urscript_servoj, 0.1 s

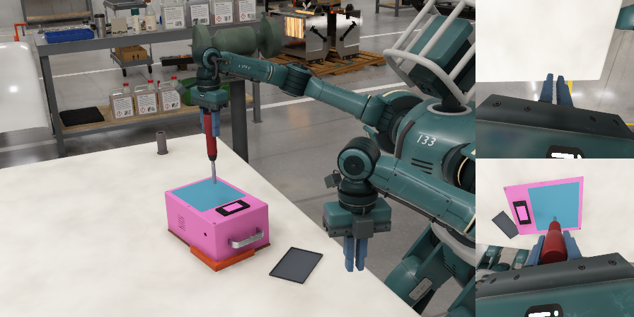R joints 113 36 -92 54 -81 109 -11, 567 -321 325, 2 2 -100, 50 -86 -1, 34. L joints 103 65 -79 102 -79 111 -56, 421 340 267, 0 -1 -100, -100 9 0, 9. Torso joints 308. Base. Camera 792 1140 833, -19 -91 -38, -97 22 -5
servoj([1.9739, 0.6323, -1.6019, 0.9387, -1.4152, 1.8976, -0.1963]) # right
rq_move(176) # right
servoj([1.8008, 1.1389, -1.3709, 1.7769, -1.3776, 1.9409, -0.9799]) # left
rq_move(235) # left
set_torso([0.308])
set_base([0.000, 0.000, 0.0000])

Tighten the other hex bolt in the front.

servoj([1.9884, 0.7054, -1.6103, 0.9084, -1.4470, 1.9190, -0.3035]) # right
rq_move(254) # right
servoj([1.8009, 1.1398, -1.3708, 1.7788, -1.3779, 1.9407, -0.9791]) # left
rq_move(233) # left
